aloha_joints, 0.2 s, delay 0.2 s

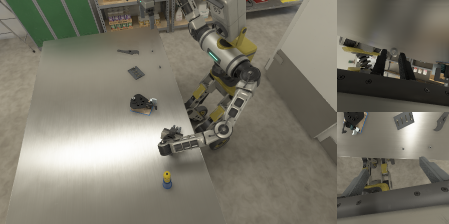R joints -15 138 44 85 -43 109 -151, 362 -293 1181, 0 0 -100, 0 -100 0, 110. L joints 63 30 -71 51 -59 110 -116, 427 166 781, -66 -56 -50, 64 -77 0, 26. Torso joints 307. Base. Camera 715 603 1743, -26 -49 -83, -88 48 0
[1.106, 0.522, -1.243, 0.883, -1.027, 1.922, -2.033, 0.24, -0.257, 2.409, 0.772, 1.482, -0.744, 1.909, -2.637, 1.00, 0.307, 0.000, 0.000, 0.000]

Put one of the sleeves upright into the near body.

[1.102, 0.514, -1.246, 0.864, -1.034, 1.921, -2.049, 0.24, -0.256, 2.409, 0.772, 1.482, -0.744, 1.909, -2.637, 1.00, 0.308, 0.000, 0.000, 0.000]
